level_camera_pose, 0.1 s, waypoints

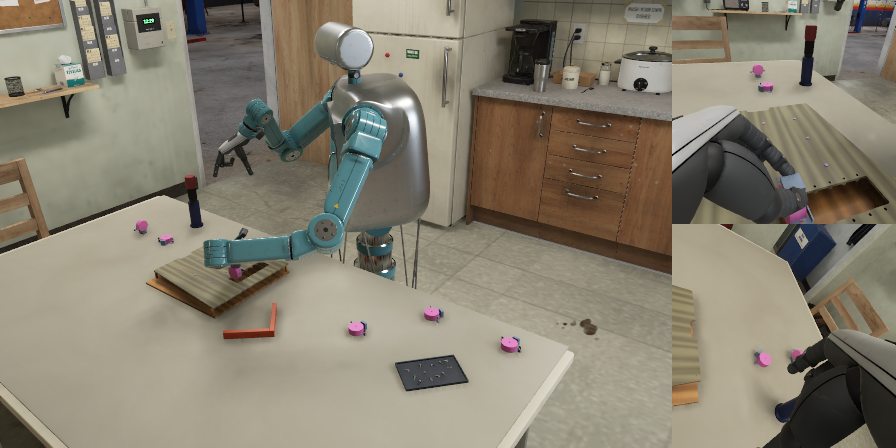R -361 655 1798, 0 100 0, -100 0 -9, 72, tips 15 -12 123, 15 105 124, 6 44 74. L -321 809 1459, 39 73 56, 80 3 -59, 5, tips 15 -33 124, 16 -62 125, 7 -45 65. Base. Camera 899, -1 43 90, 100 3 0
R410664700500600500400500491072t500500500i500500500m500500500 L420702615539573556580503441005t500500500i500500500m500500500 B500500500

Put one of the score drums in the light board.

Ri500500501 L420704615539573556580503441000t501495499i501506498m500500499
